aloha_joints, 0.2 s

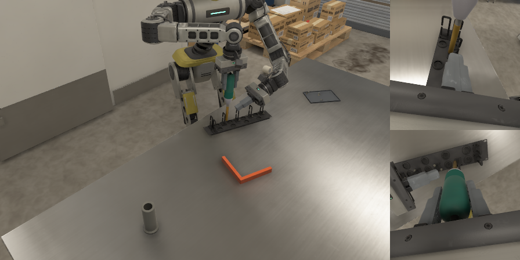R joints 100 32 -94 94 -82 91 62, 463 -122 957, 0 -1 -100, 0 -100 1, 36. L joints 35 16 -43 84 -92 61 -61, 458 -66 836, 0 -91 -42, -100 0 -1, 0. Torso joints 361. Base. Camera 1400 -678 1590, -72 32 -62, 40 92 0
[0.610, 0.286, -0.742, 1.470, -1.606, 1.068, -1.064, 0.00, 1.739, 0.561, -1.635, 1.641, -1.436, 1.594, 1.074, 0.33, 0.361, 0.000, 0.000, 0.000]

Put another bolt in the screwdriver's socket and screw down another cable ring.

[0.609, 0.288, -0.749, 1.460, -1.616, 1.072, -1.064, 0.00, 1.734, 0.562, -1.637, 1.635, -1.440, 1.591, 1.066, 0.24, 0.361, 0.000, 0.000, 0.000]
